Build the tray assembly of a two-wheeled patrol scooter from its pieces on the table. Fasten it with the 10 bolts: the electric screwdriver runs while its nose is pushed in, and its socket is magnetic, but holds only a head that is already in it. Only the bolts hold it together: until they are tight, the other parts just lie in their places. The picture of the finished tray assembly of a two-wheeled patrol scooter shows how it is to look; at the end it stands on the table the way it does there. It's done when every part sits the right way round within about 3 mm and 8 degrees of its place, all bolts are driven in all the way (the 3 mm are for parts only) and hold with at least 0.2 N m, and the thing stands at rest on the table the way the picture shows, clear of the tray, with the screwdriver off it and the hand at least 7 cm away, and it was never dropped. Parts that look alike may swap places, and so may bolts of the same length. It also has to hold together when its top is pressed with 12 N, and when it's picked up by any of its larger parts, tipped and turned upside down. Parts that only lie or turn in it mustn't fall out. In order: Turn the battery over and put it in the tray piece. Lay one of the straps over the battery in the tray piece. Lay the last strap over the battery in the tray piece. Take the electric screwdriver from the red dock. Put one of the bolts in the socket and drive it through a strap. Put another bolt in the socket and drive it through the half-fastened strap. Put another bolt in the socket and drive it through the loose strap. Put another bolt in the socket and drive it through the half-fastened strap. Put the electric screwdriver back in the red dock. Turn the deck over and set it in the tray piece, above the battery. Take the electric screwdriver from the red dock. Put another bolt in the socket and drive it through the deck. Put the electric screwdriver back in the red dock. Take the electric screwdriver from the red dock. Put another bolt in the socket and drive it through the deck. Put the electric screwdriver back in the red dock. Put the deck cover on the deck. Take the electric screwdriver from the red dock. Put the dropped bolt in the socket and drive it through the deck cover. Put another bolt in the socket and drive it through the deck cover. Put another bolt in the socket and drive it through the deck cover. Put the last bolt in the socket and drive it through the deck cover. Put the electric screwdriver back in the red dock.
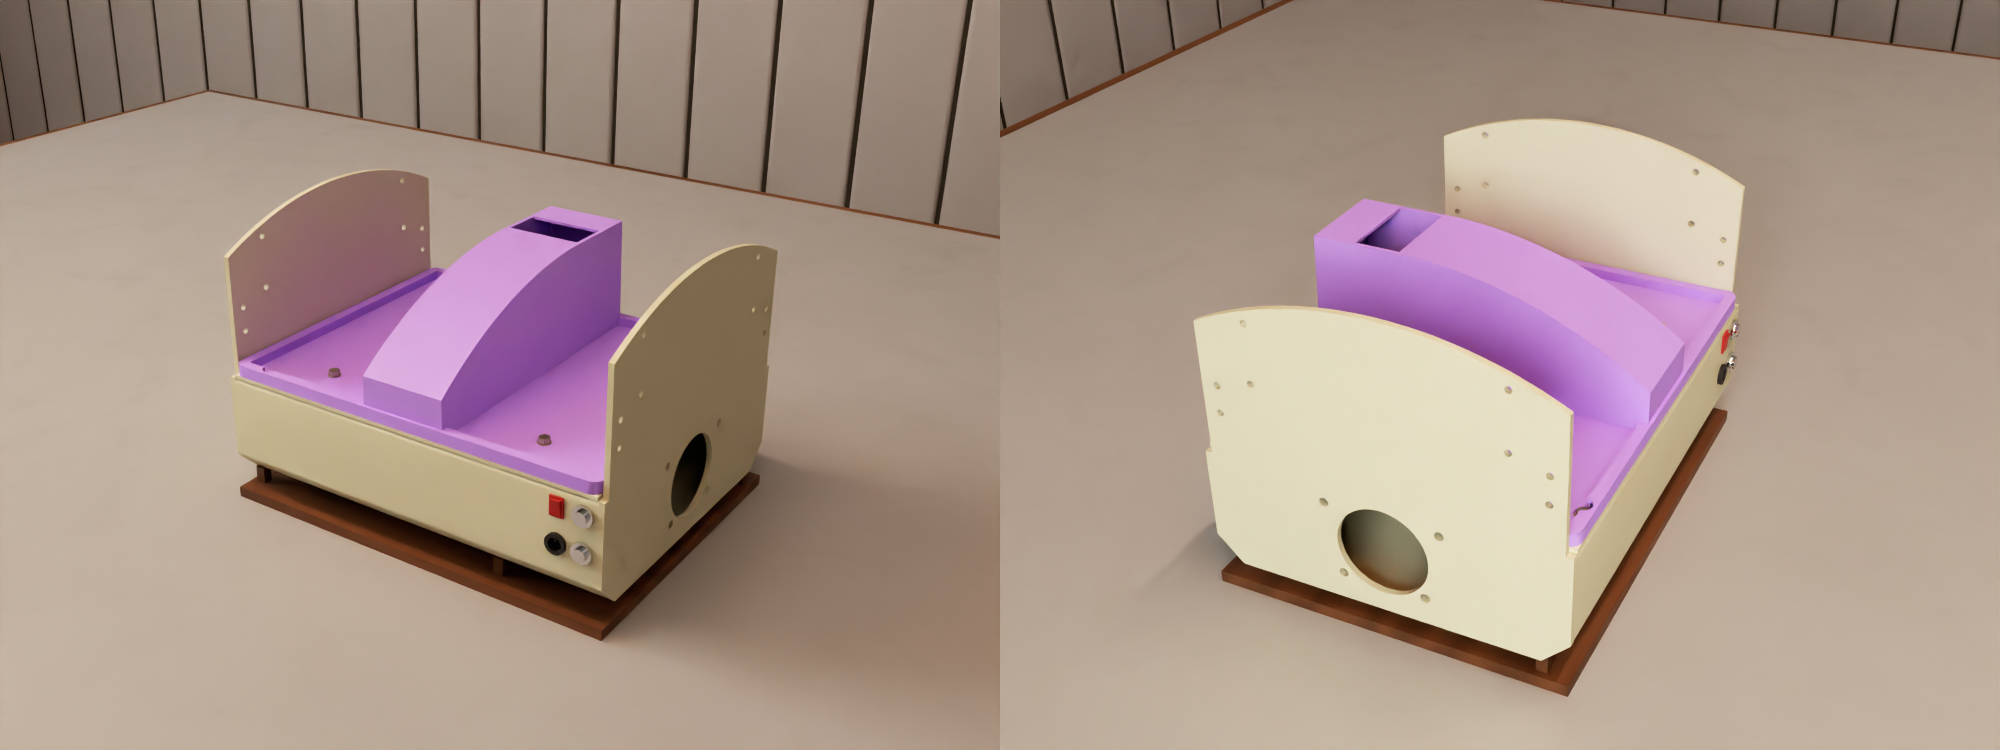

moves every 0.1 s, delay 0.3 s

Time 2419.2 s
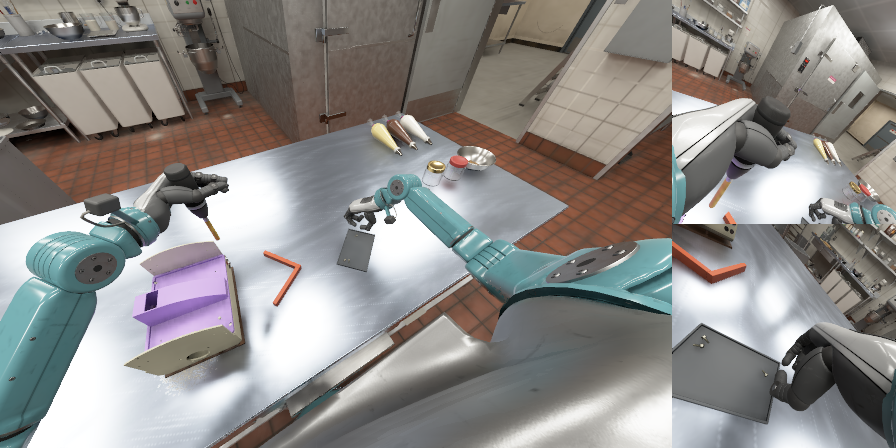C549 R518643371497600493413500549003t517534607i518559608m506544574e578595304 L443569338582524552552505415000t515457622i521453625m505460622e400591228 E469549

hold
R500501500500500500500
hold
R500500500
hold
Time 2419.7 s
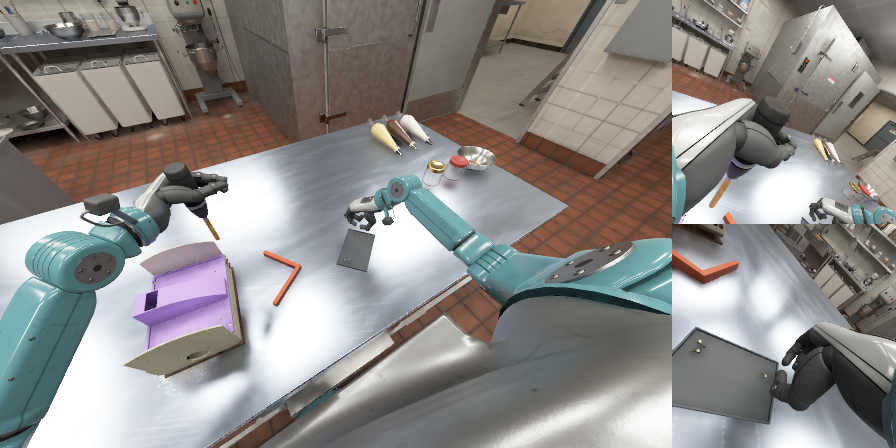C549 R518642371496600494416500555003t517534607i518559608m506544574e578596302 L443569337582524552552505415000t515457622i521453625m505460622e400591228 E469549

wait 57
R500501499500502500500
R500503498500506500500
R499504497500509500500
R499505496501510500500
R499506496500510500500
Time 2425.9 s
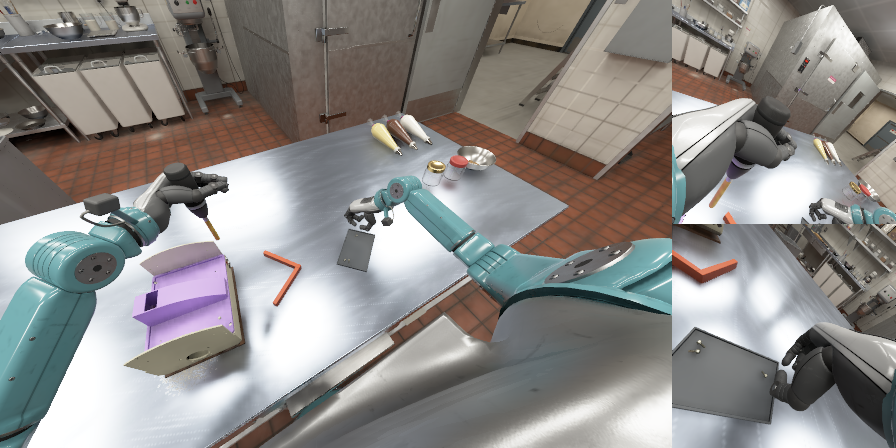C549 R518643371496600494418500557003t517534607i518559608m506544574e578596302 L443569337582524552552505415000t515457622i521453625m505460622e400591228 E469549

R499506497500510500500
R499505498500510500500
R498505497500510500500
R499506497500509499500
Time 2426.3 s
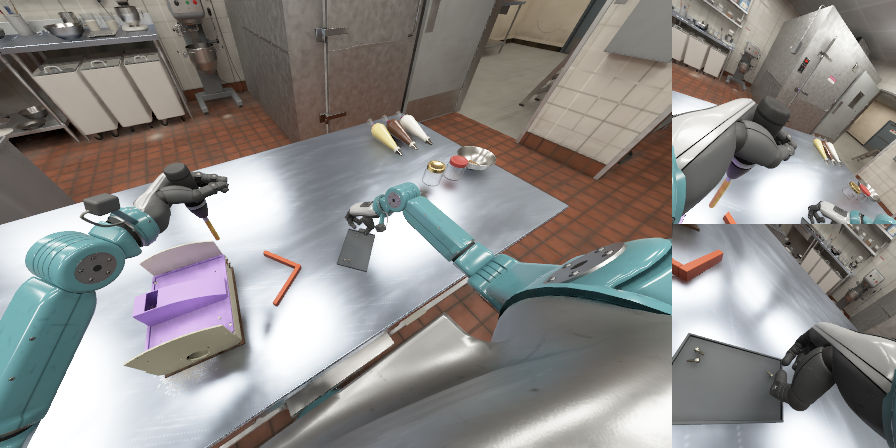C549 R517645369495600495427500568003t517534607i518559608m506544574e578599298 L443569338582524552552505415000t515457622i521453625m505460622e400591228 E469549

R499507497500508499500
R500509499500506500500
R500513499
R500512499
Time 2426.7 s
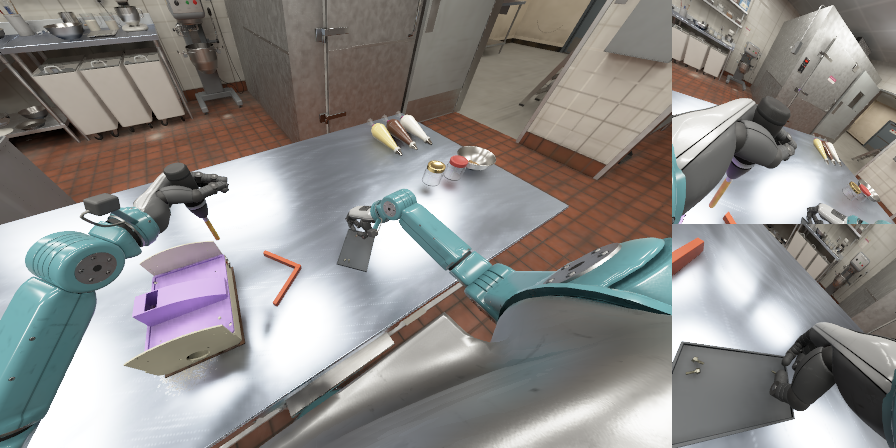C549 R517648368495600496437500578003t517534607i518559608m506544574e577602294 L443569338582524552552505415000t515457622i521453625m505460622e400591228 E469549

R500506500
hold
R500500500
hold
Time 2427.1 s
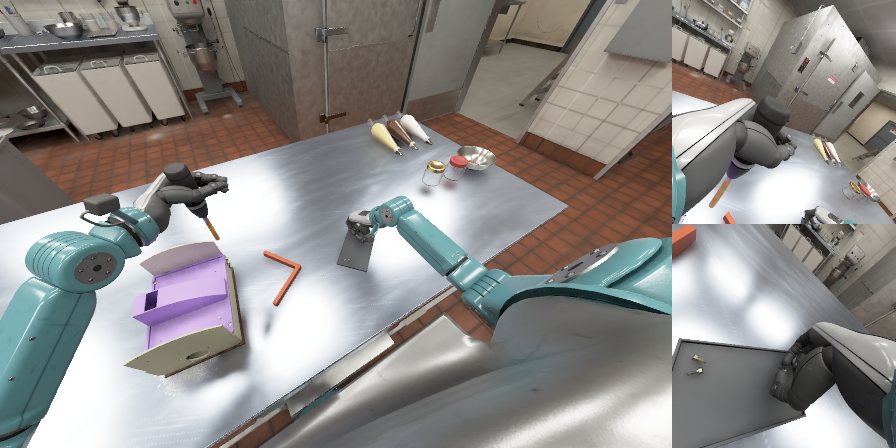C549 R517652368495600496440500580003t517534607i518559608m506544574e575603292 L443569337582524552552505415000t515457622i521453625m505460622e400591228 E469549

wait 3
R500501500
R500502500
R500503501
R500503501
R500500500
Ri500501500
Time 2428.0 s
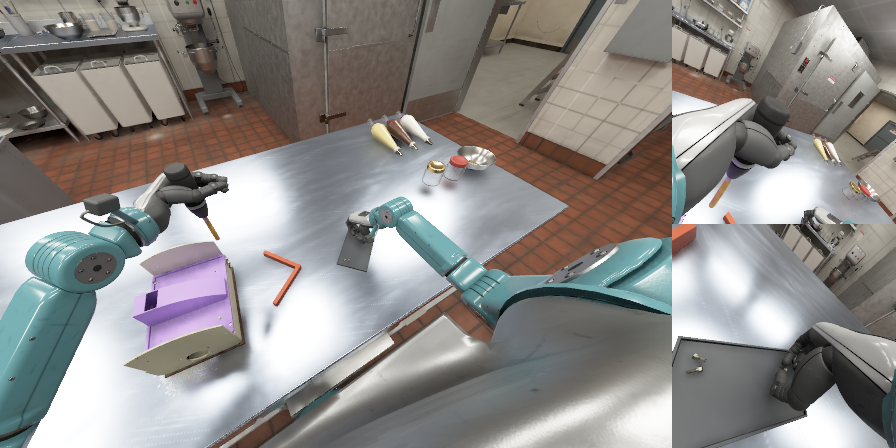C549 R517653368495600496440500580003t517534607i518559608m506544574e575603292 L443569337582524552552505415000t515457622i521453625m505460622e400591228 E469549

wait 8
R500501500
R500501500501501500500
R500502500
R500502500500500500500
Ri500500501
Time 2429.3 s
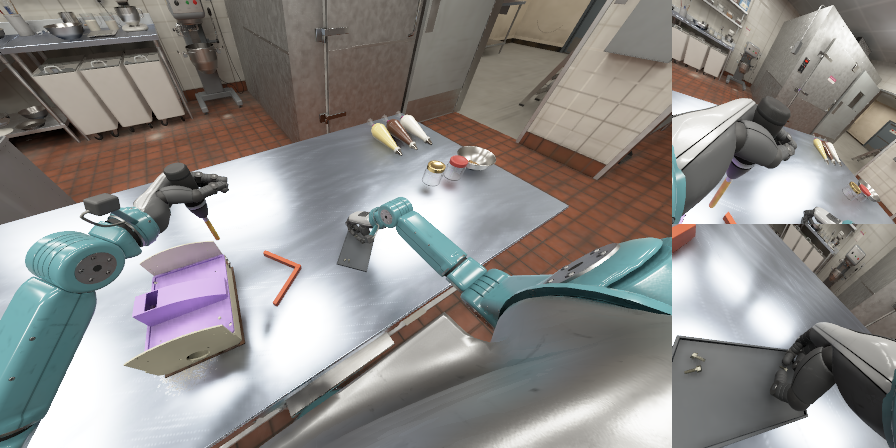C549 R517653368495600496441500580003t517534606i518560607m506544574e575603292 L443569338582524552552505415000t515457622i521453625m505460622e400591228 E469549

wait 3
R500502499i499500501
hold
Rt500501500i500499500
R500503499t501503499i501497499m500500498
R500504498m500500497
Rt500503499i500497499m500500497
Rm500500497
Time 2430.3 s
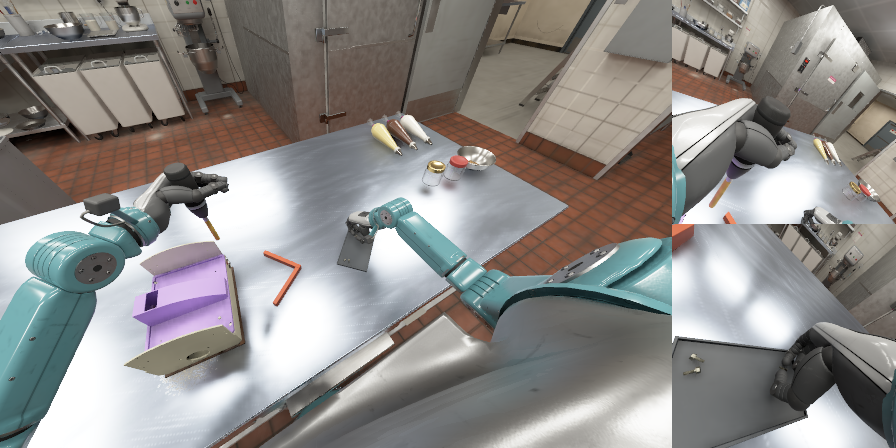C549 R517653369494600497441499581002t517535606i518559608m506544574e575604292 L443569338582524552552505415000t515457622i521453625m505460622e400591228 E469549

Rm500500497
R501503499t500501500i500499500m500500497
Rm500500497
R500503499t500501500m500500497
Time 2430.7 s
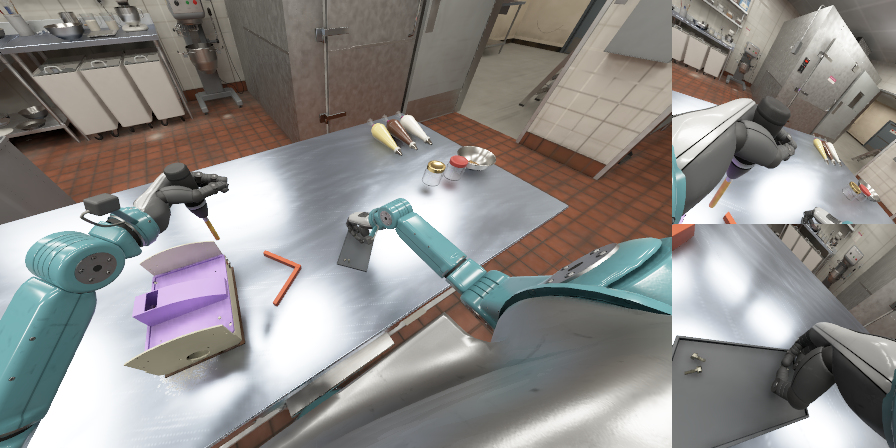C549 R517654368494600497441499581000t518538605i519556606m506544571e575604292 L443569338582524552552505415000t515457622i521453625m505460622e400591228 E469549

Ri500499501m500500497
Rt500501500m500501498
hold
Rt500501500i500499500
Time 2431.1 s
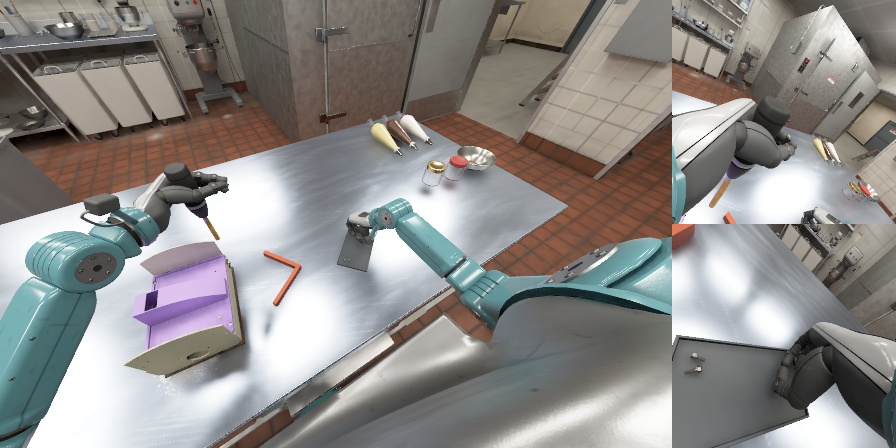C549 R517654368494600497441499581000t518539605i519555606m506544566e575604292 L443569338582524552552505415000t515457622i521453625m505460622e400591228 E469549

hold
Rt500501500
hold
hold
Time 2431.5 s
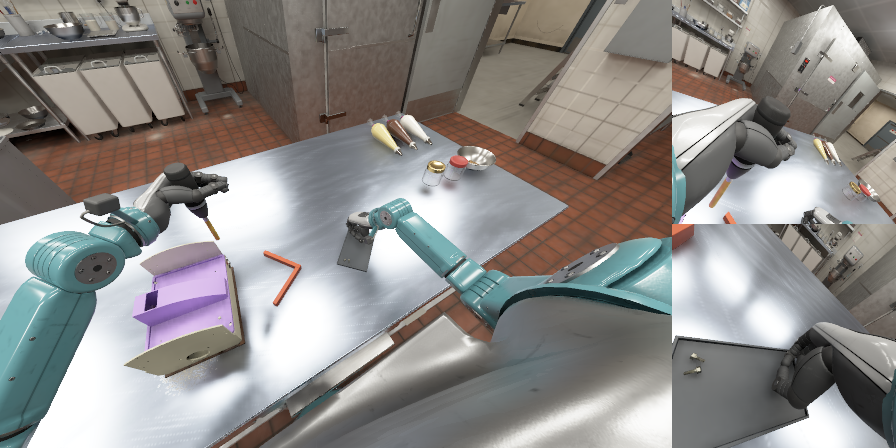C549 R517654369494600497441499581000t518540605i519554606m506545565e574604292 L443569338582524552552505415000t515457622i521453625m505460622e400591228 E469549

hold
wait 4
R500502499499499499500
hold
R500501499499500500500
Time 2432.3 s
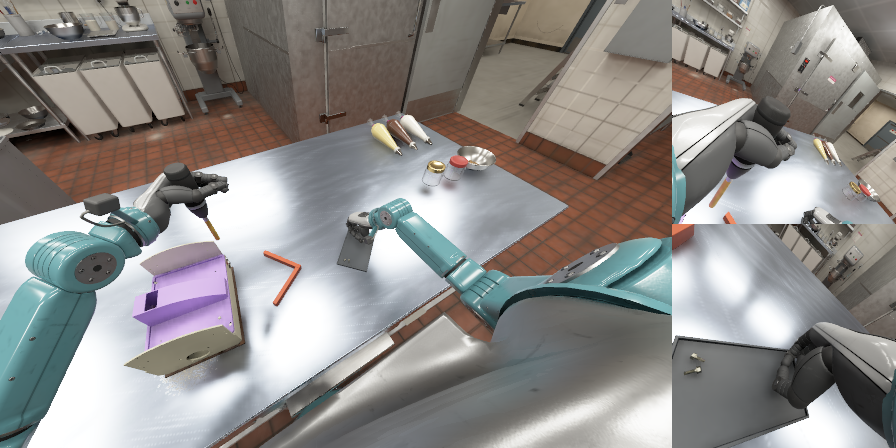C549 R517654369494600497441499581000t518540605i519554606m506545565e574604292 L443569338582524552552505415000t515457622i521453625m505460622e400591228 E469549

R500500499t500501500
R500499499i500499500
R500497500
R500494500i500498500
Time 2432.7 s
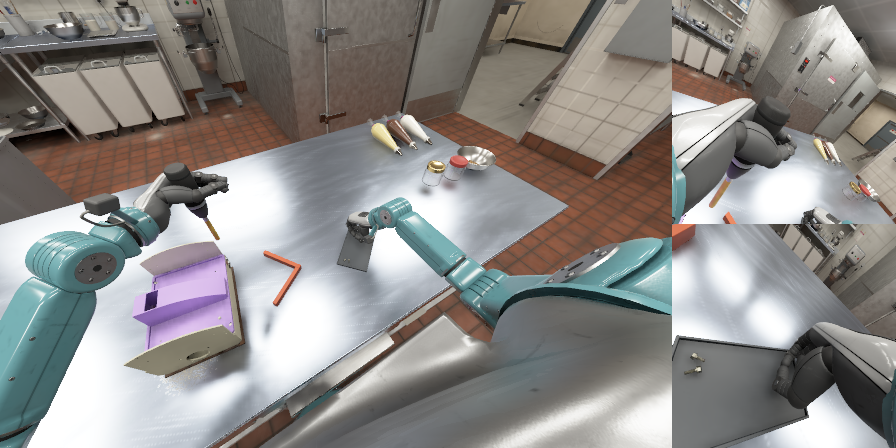C549 R517654368495600496441500580000t518540605i519554606m506545565e574604292 L443569337582524552552505415000t515457622i521453625m505460622e400591228 E469549

R500492500t500501500
R501492500
R501494500t500502499i500498499
hold
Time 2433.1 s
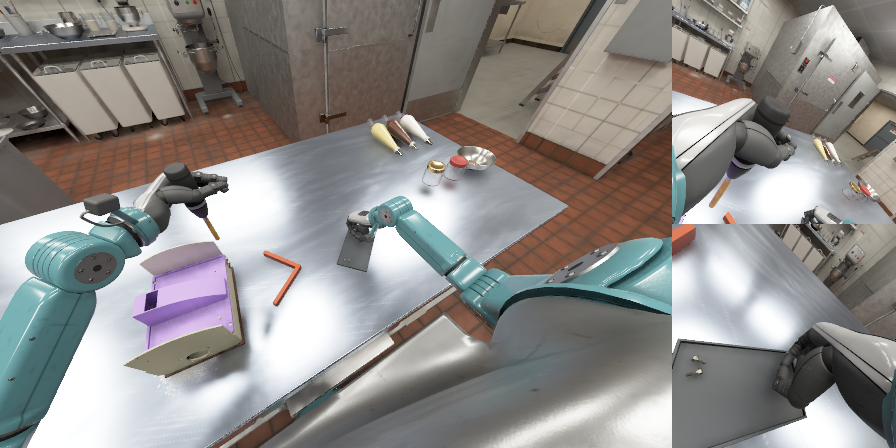C549 R516652368495600496441500580000t518540605i519554607m506545565e575603292 L443569337582524552552505415000t515457622i521453625m505460622e400591228 E469549

hold
hold
hold
hold
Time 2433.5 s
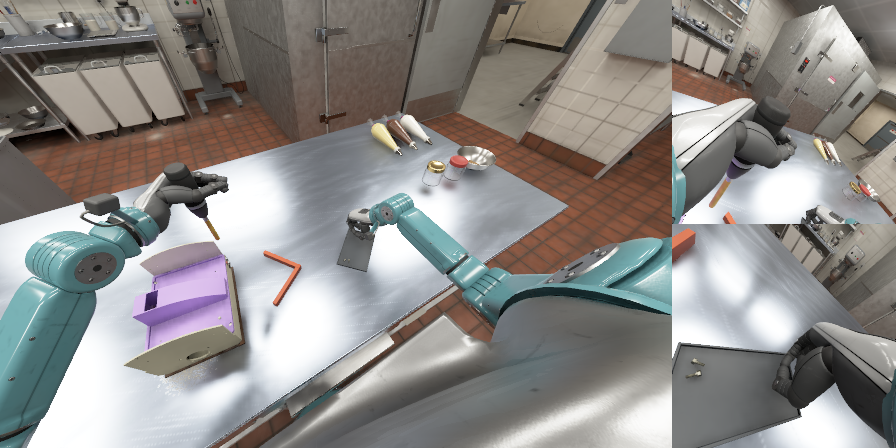C549 R517650368495600496441500580000t518540605i519553607m506545565e575603293 L443569337582524552552505415000t515457622i521453625m505460622e400591228 E469549

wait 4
Rt500502500
hold
hold
Rt500502499i501497498
hold
hold
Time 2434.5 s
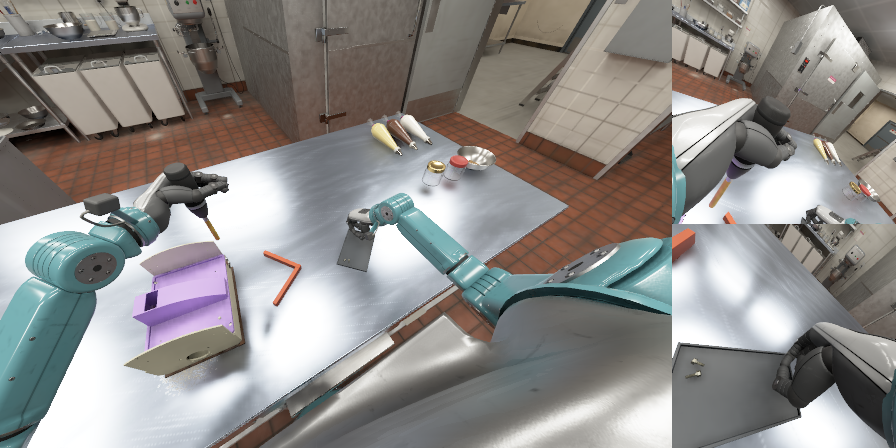C549 R517650368495600496441500580000t518540606i519554607m506545565e575603293 L443569337582524552552505415000t515457622i521453625m505460622e400591228 E469549

hold
hold
hold
hold
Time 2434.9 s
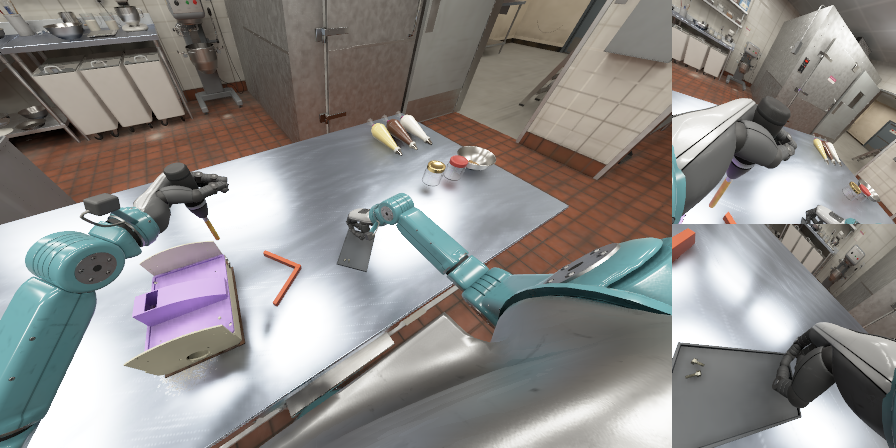C549 R517650368495600496441500580000t518541606i519554607m506545565e575603293 L443569337582524552552505415000t515457622i521453625m505460622e400591228 E469549

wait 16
Li496534477
hold
R500495500
R500487500
R500478500
R500471500
R500472500
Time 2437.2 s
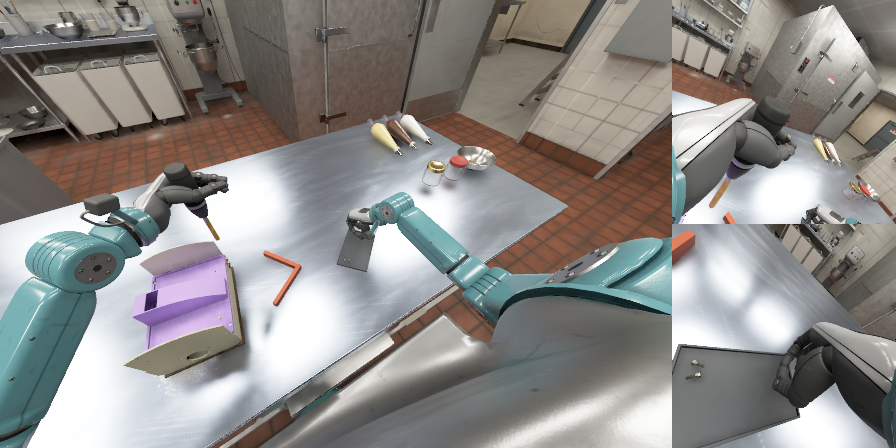C549 R517649368495600496441500580000t518541605i519554607m506545565e575603293 L443569337582524552552505415000t515457622i521452625m505460622e400591228 E469549

R500478500
R499487500
hold
R500499500
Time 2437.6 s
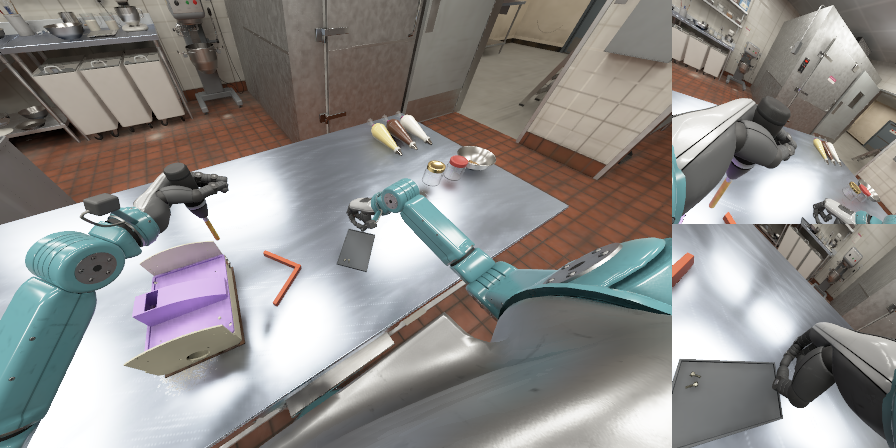C549 R517637368495600496441500580000t518541605i520554607m506545565e577601295 L443569338582524552552505415000t515457622i521452625m505460622e400591228 E469549

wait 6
R500500499500499500500
R500501498500494500500
R500502496500488500500
R500503495500481500500
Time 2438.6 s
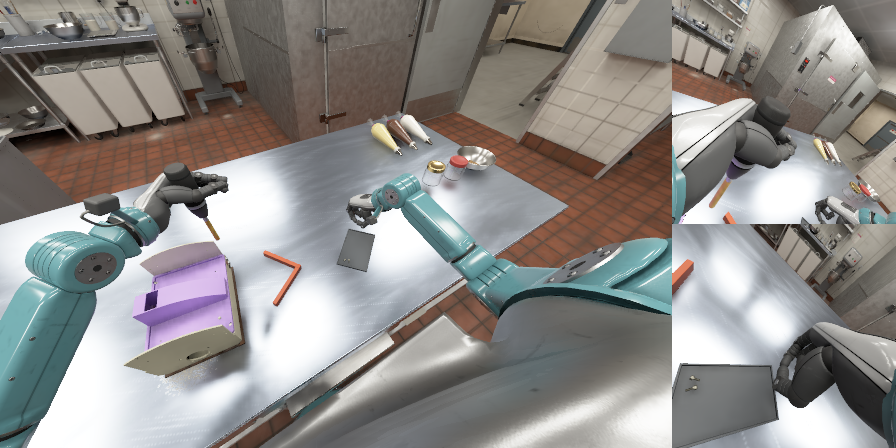C549 R517635368495600496441500580000t518541605i520554607m506545565e578600296 L443569337582524552552505415000t515457622i521452625m505460622e400591228 E469549

R500504494500475500500
R500504493500472500500
R501503493500471500500
R501504492500471501500t501501500
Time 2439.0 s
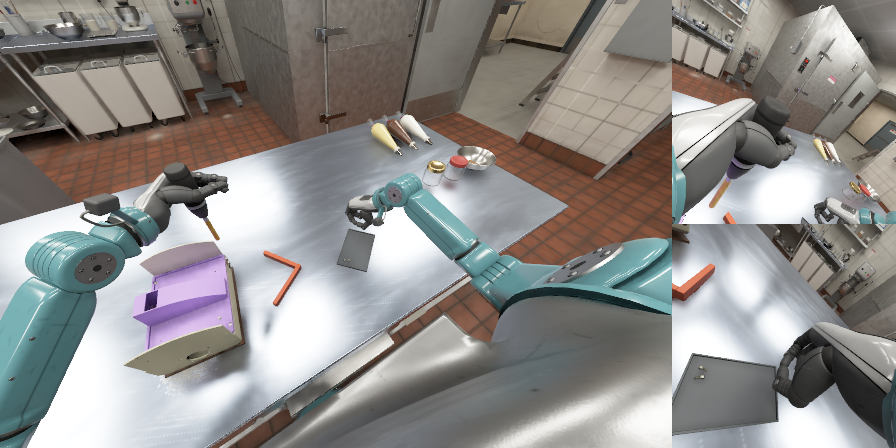C549 R516636367496600495431501572000t518541605i520554607m506545565e580598298 L443569337582524552552505415000t515457622i521452625m505460622e400591228 E469549

R500505492500471501500
R500505492500471500500
R500504493500471500500
R500504493500471500500i500497498
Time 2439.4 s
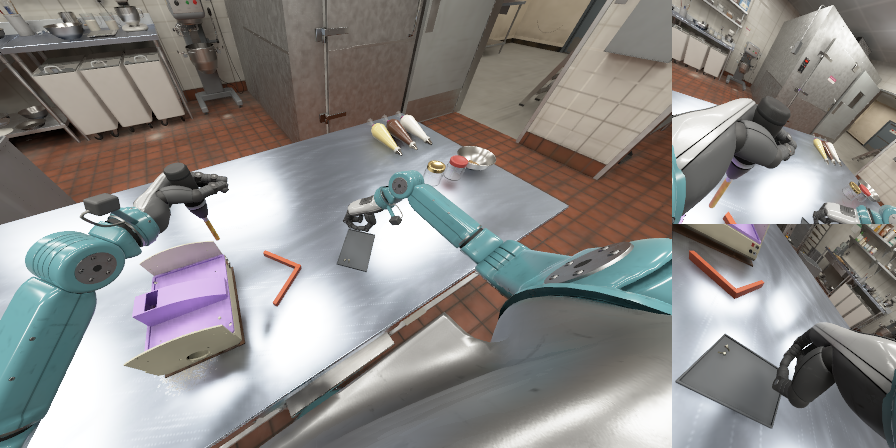C549 R517638363498600494406500533000t518541606i520553607m506545565e582594303 L443569337582524552552505415000t515457622i521452625m505460622e400591228 E469549

R500505492500471500500
R500505492500472500500
R500504492500474500500
R500503494500480499500
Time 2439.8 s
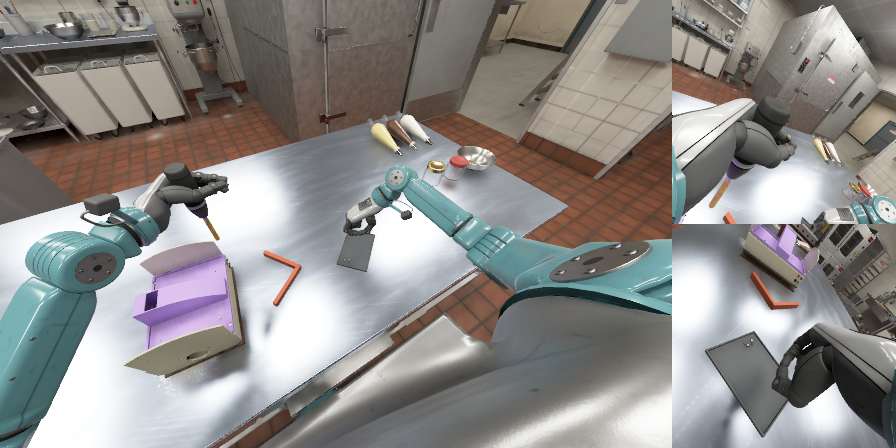C549 R517640361500600494400500496000t519540606i520553607m506545565e578591309 L443569338582524552552505415000t515457622i521452625m505460622e400591228 E469549

R500503496500486499500
R500502498499492500500
hold
Rt500502499
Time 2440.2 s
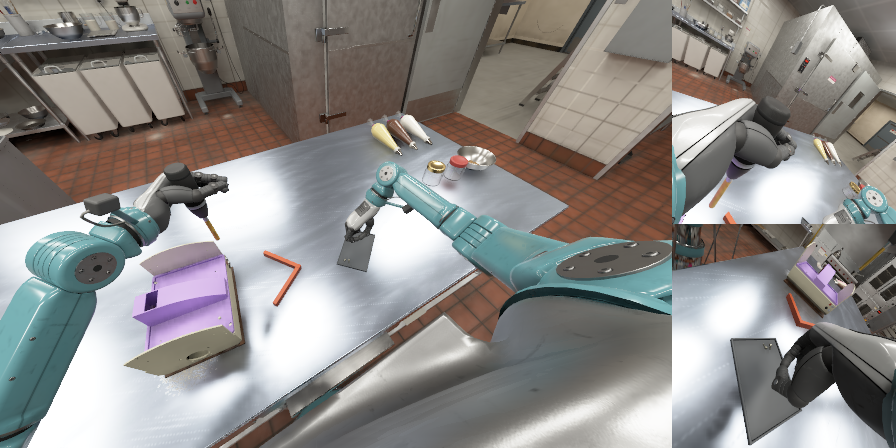C549 R517642357503600495411500455000t519540606i519553607m506545565e572589314 L443569337582524552552505415000t515457622i521452625m505460622e400591228 E469549

hold
hold
hold
hold
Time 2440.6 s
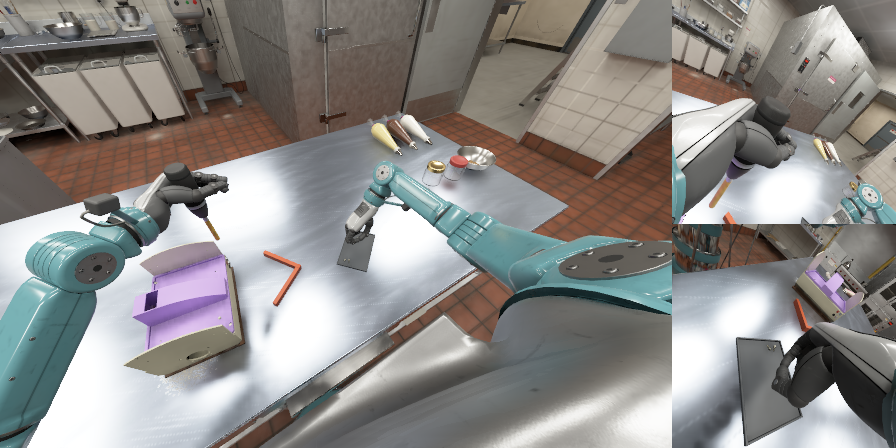C549 R517642357503600494414500449000t519540606i519553607m506545565e570588315 L443569337582524552552505415000t515457622i521452625m505460622e400591228 E469549

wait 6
Rt499502499
hold
hold
hold
hold
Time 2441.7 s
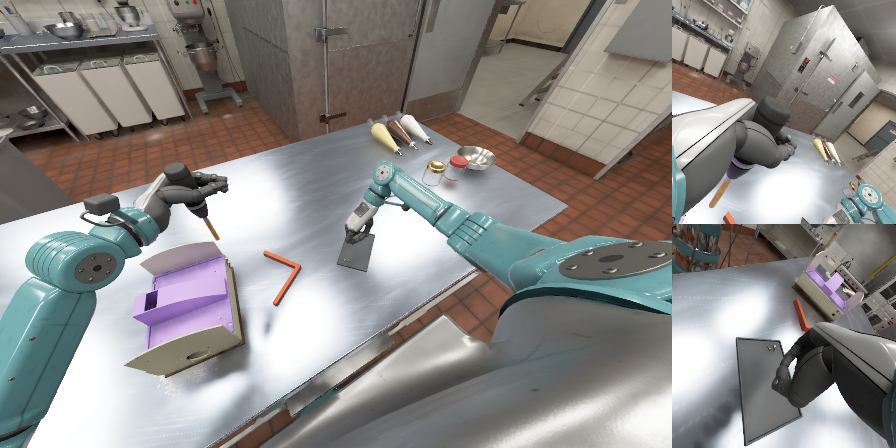C549 R517642357504600494414500449000t519540606i519553607m506545565e570588315 L443569337582524552552505415000t515457622i521452625m505460622e400591228 E469549

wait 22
R500502500
R500508499t500501500
R499513499
R500515499
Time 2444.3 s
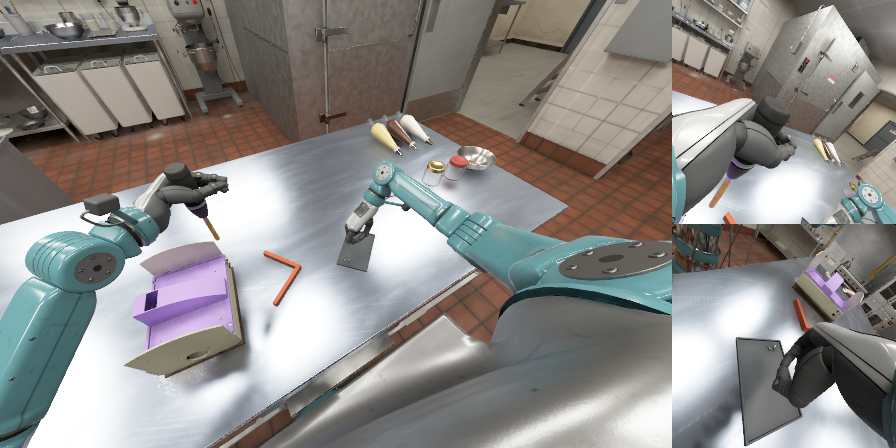C549 R517642357504600494414500449000t518540606i519553607m506545565e570588315 L443569337582524552552505415000t515457622i521453625m505460622e400591228 E469549

R500515499501500500500
R500514499
R500511499
hold
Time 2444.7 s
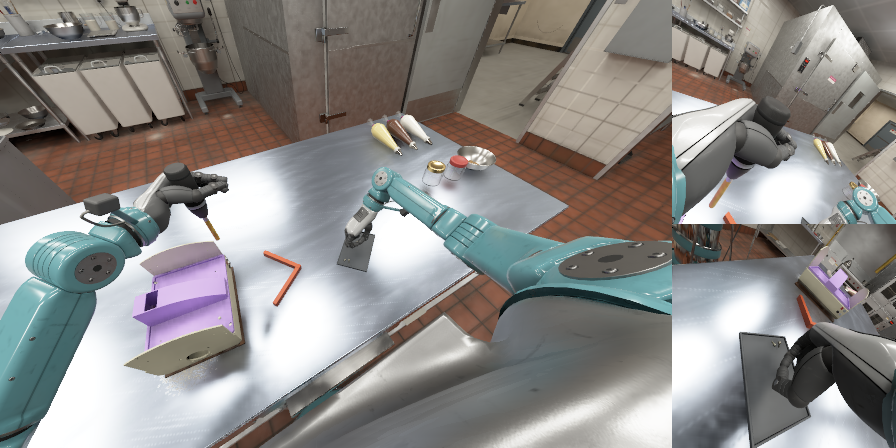C549 R517648356504600494414500449000t518540606i519553607m506545565e568589315 L443569337582524552552505415000t515457622i521453625m505460622e400591228 E469549

hold
R501500500
hold
hold
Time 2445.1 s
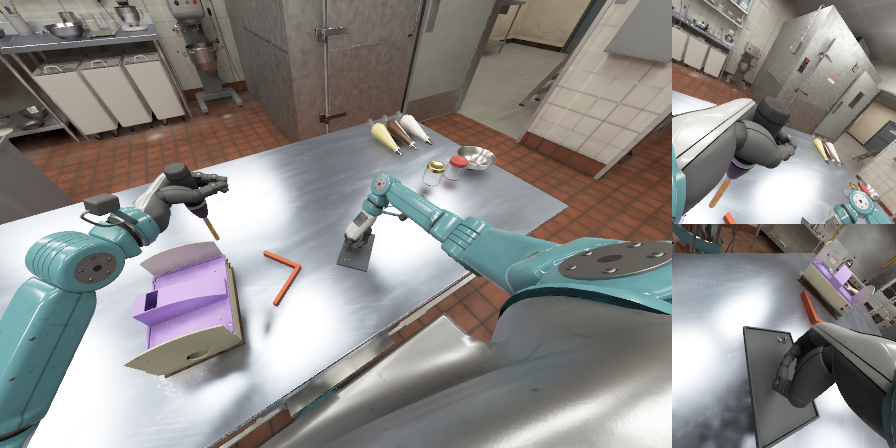C549 R517652356503600494414500449000t518540606i519553607m506545565e567590314 L443569337582524552552505415000t515457622i521453625m505460622e400591228 E469549

hold
R500500500
R500502500
R500505500
R501505500
R501505500
R501505500
R500500500
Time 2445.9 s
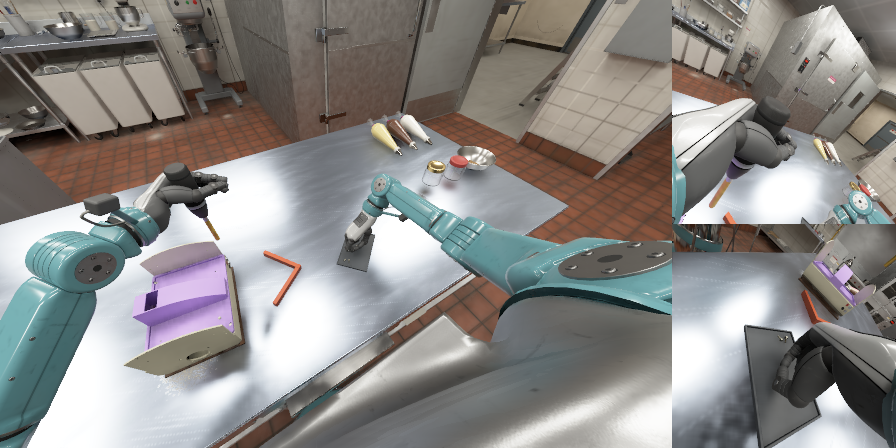C549 R517653356504600495414500449000t518540606i519553607m506545565e567590314 L443569337582524552552505415000t515457622i521453625m505460622e400591228 E469549

hold
hold
hold
hold
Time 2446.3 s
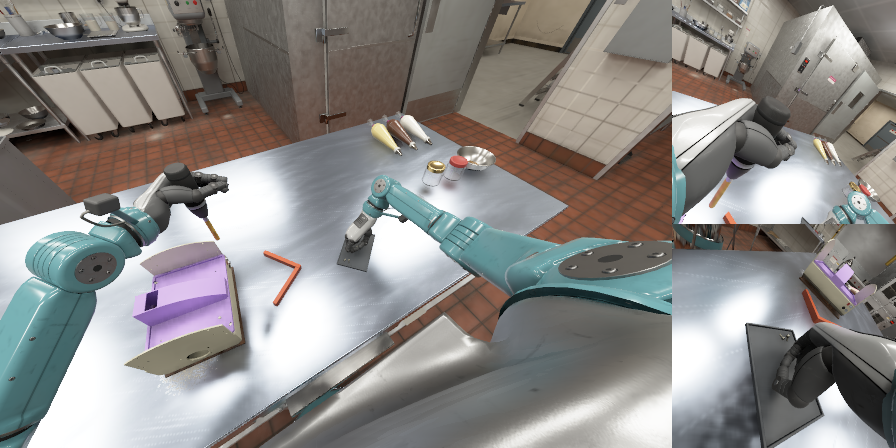C549 R517653356503600495414500449000t518540606i519553607m506545565e566590314 L443569338582524552552505415000t515457622i521453625m505460622e400591228 E469549

hold
hold
hold
hold
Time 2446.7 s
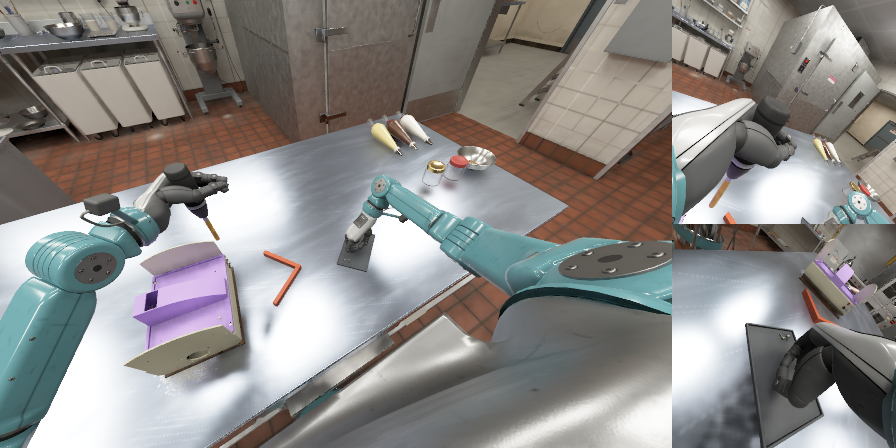C549 R517653356504600495414500449000t518540606i519553607m506545565e566590314 L443569337582524552552505415000t515457622i521453625m505460622e400591228 E469549

Rt500501500i500499500
Rt500499500i500501500
Rt500498500i500502500
Rt500497500i500503500
Rt500496500i499503500
Rt500495501i499504500
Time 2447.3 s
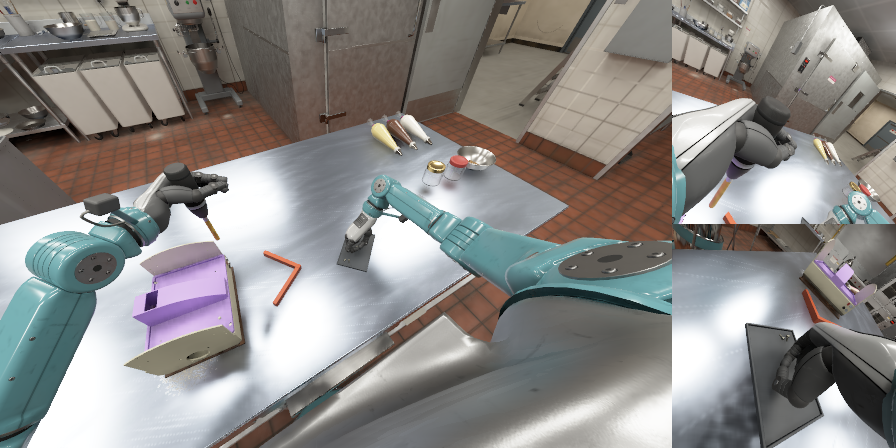C549 R517653356504600495414500449000t518540606i519553607m506545565e566590314 L443569338582524552552505415000t515457622i521453625m505460622e400591228 E469549

Rt500495501i499504500
Ri500502500
Rt500497500
hold
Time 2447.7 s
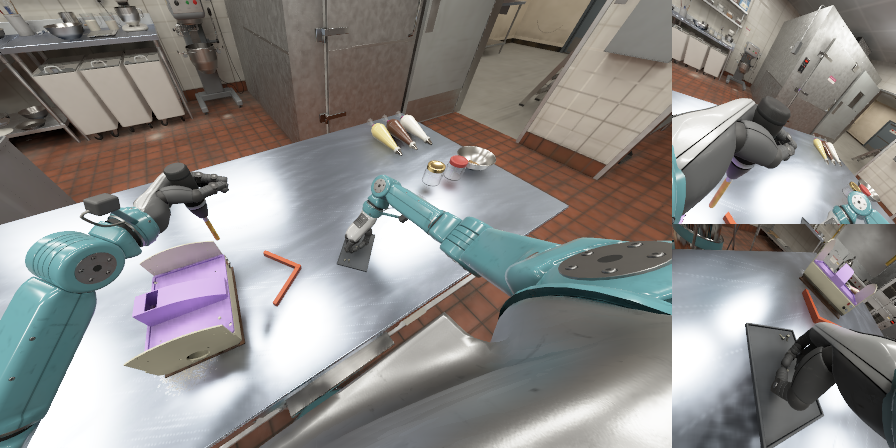C549 R517653356504600495414500449000t518536606i519557607m506545565e566590314 L443569337582524552552505415000t515457622i521453625m505460622e400591228 E469549

hold
Rt500501500
hold
Rt500502500
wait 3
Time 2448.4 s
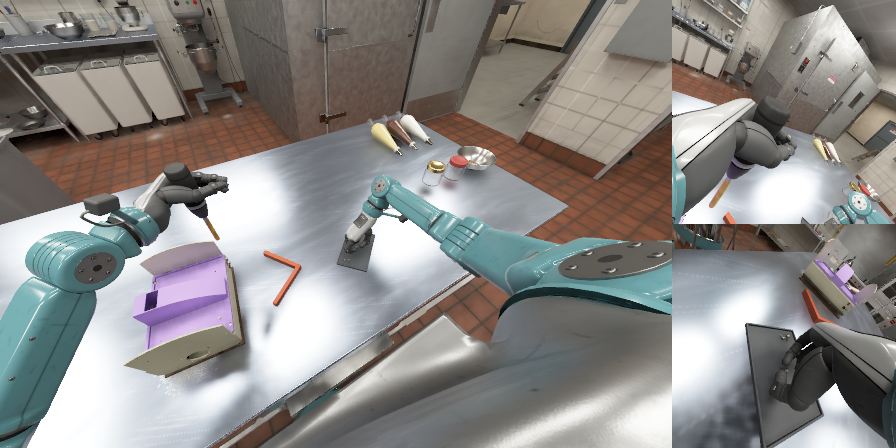C549 R517653356504600495414500449003t518534606i519559607m506545565e566590314 L443569337582524552552505415000t515457622i521453625m505460622e400591228 E469549

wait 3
R500498500
R500491500
R500483500i500501500m500499504
R501475501t500499501i500501501m500500506
R501473501m500499507
R500477500m500500505
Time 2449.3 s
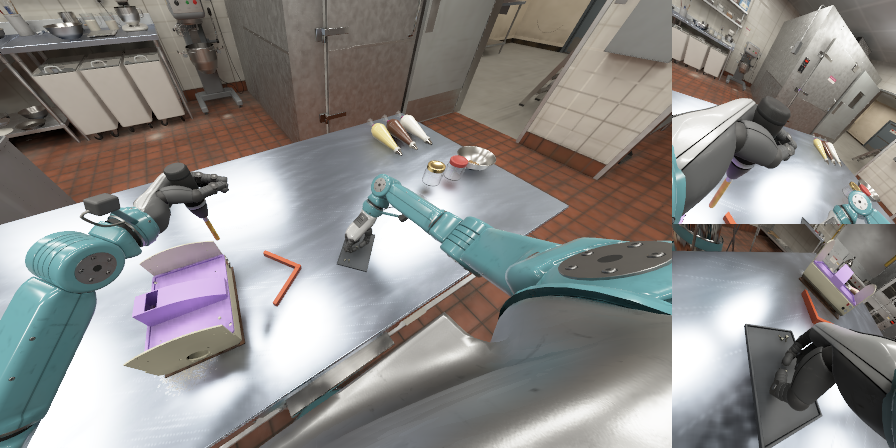C549 R517652356504600495414500449002t518535606i519559607m506545565e567590314 L443569337582524552552505415000t515457622i521453625m505460622e400591228 E469549

R499484499m500500502
R499492499m500500502
hold
hold
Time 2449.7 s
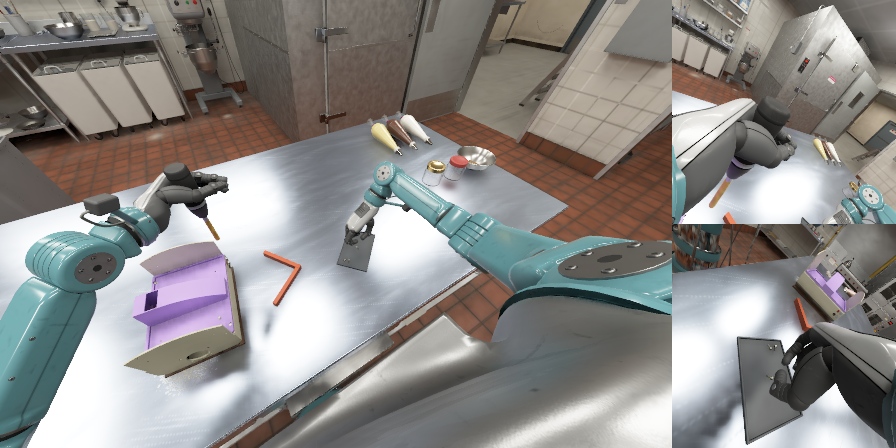C549 R517641357504600495414500449003t518534607i519560608m506544572e571588315 L443569337582524552552505415000t515457622i521453625m505460622e400591228 E469549

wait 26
R500499500 L500500500
R500497501
R500493501e498493500 L500501500e502495497
R500488501e497488498 Le503490494
